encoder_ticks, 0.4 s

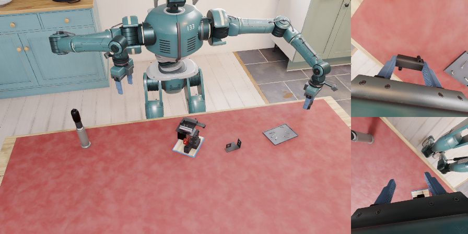R joints 112 77 -94 139 -73 98 8, 286 -272 273, -1 0 -100, -82 57 0, 72. L joints 84 87 -107 69 98 -68 17, 342 652 75, 1 0 -100, 60 -80 0, 61. Torso joints 385. Base. Camera 1342 -214 1029, -73 12 -68, 17 99 -1
3325,2921,983,3628,1219,3164,2136,72,3008,3039,825,2832,3168,1272,2246,61,385,0,0,2048

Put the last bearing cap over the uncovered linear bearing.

3325,2921,983,3627,1219,3164,2136,72,3038,3077,890,3066,3079,1191,2348,51,385,0,0,2048
